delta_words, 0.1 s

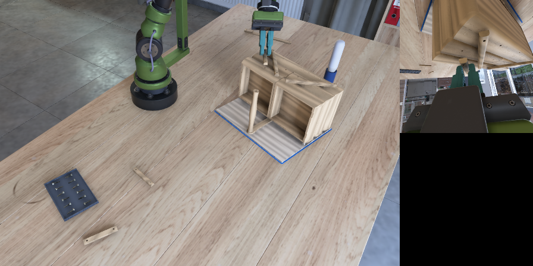R 216 568 979, -5 74 -67, 100 0 -7, 12. Camera 1533, 0 69 72, 100 -1 0

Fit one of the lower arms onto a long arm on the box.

R down 5 away 1 ccw 1 close 3
